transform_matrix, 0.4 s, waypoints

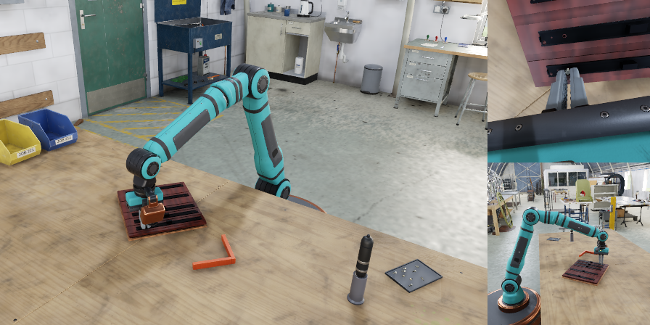R 800 -92 41, 0 -3 -100, -87 49 -2, 7. Base. Camera 1671 808 858, -77 -47 -43, -54 84 5
matrix: -0.488 -0.873 0.001 0.800 -0.872 0.488 -0.030 -0.092 0.025 -0.015 -1.000 0.041; gripper: 0.007
base: 0.000 0.000 0.000

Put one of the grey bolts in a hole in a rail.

matrix: 0.059 -0.998 0.012 0.795 -0.998 -0.060 -0.031 -0.090 0.031 -0.010 -0.999 0.036; gripper: 0.006
